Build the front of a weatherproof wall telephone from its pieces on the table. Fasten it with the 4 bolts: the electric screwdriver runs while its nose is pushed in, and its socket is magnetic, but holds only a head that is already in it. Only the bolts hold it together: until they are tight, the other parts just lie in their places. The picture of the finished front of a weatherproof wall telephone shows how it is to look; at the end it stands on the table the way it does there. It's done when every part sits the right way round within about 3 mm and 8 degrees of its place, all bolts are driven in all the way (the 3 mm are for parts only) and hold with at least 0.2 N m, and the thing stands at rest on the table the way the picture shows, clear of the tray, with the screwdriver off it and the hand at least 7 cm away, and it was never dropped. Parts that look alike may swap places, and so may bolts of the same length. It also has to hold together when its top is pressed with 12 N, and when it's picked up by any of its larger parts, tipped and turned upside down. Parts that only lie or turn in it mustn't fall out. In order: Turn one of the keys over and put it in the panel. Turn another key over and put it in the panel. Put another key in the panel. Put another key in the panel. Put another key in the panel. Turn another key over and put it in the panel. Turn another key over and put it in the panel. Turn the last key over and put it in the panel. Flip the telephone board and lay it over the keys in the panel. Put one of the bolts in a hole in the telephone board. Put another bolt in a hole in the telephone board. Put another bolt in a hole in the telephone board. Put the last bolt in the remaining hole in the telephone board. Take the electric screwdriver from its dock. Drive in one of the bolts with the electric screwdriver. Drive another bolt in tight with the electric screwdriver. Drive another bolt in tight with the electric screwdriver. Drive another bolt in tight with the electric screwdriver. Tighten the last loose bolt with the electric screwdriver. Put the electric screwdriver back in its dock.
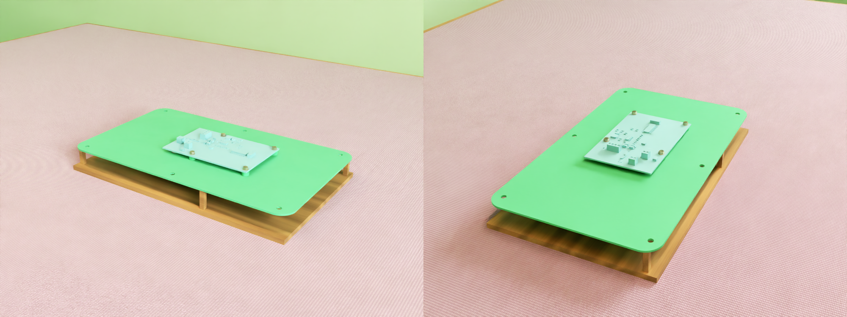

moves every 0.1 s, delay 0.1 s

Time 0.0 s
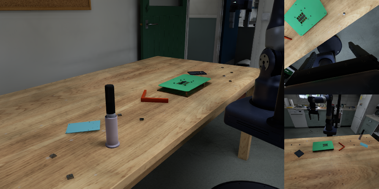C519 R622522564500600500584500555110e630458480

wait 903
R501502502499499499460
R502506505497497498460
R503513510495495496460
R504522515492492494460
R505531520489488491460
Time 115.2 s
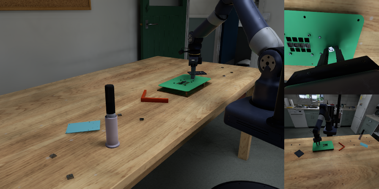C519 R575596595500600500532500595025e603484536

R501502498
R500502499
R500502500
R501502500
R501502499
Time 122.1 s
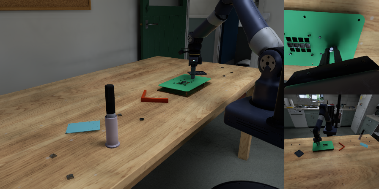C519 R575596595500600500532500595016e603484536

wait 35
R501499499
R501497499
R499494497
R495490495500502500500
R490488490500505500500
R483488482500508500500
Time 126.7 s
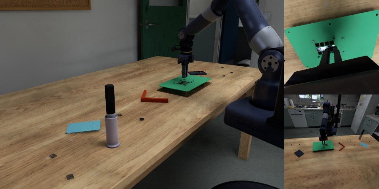C519 R557591579501600500556499583016e595479526

R480508481500507501500
R487507488500504501500
R493506493
R498504497
hold
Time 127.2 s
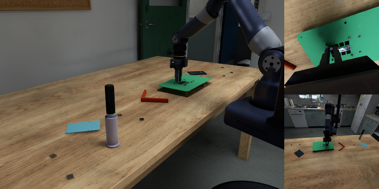C519 R550595573501600500562499579016e591480524

hold
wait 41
R500500500
hold
R501501500
R501501500
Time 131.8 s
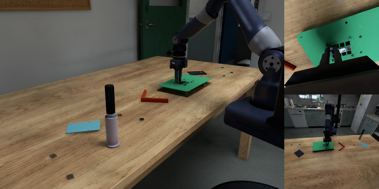C519 R550595573500600500562500579016e591481525

R501502500
R500501500500501500500
R501500500
R501500500500500500500
hold
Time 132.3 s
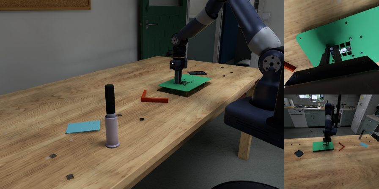C519 R550596573501600500562500578016e590481525

hold
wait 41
R501499500500500500505
hold
hold
hold
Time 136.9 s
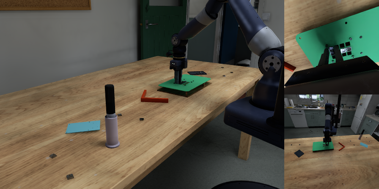C519 R550596573501600500562499578021e590481525

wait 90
R501499499
R501497499
R502493501500499500500
R507487505500498500500
R514482510500496500529
R524478516499493499500
R531478522497490496500
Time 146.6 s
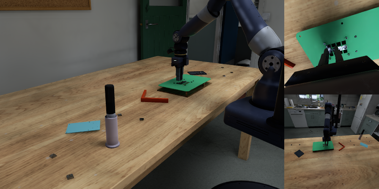C519 R553591575501600500560499580021e593479524

R536485527496488492500
R539493531495487489500
R542498532494486487500
R544500533494485485500
R544502533495485483500
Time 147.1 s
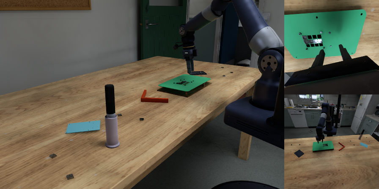C519 R573585590517598493539500592050e599482532

R544502534496484482500
R542501534497484482500
R541501533498485483500
R541501534500484483500
R542501535501484482500
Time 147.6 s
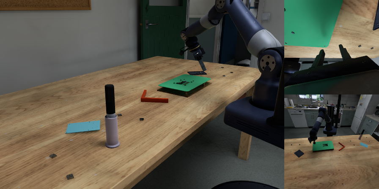C519 R596585608548587494511501599050e599494544

R541502535502484482500
R540504534502484482500
R539505533503485483500
R537508531504487484500
R534512527504489487500
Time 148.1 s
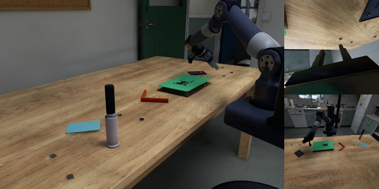C519 R621588628575565514480501598050e603505554

R531514523504492489500
R525515518504495492500
R518515514503498494500
R512512509
R507508505501499498500
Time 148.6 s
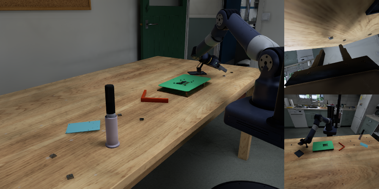C519 R635595638582552524471501596050e606513559

hold
R501500500
hold
hold
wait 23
R500500499500500500477
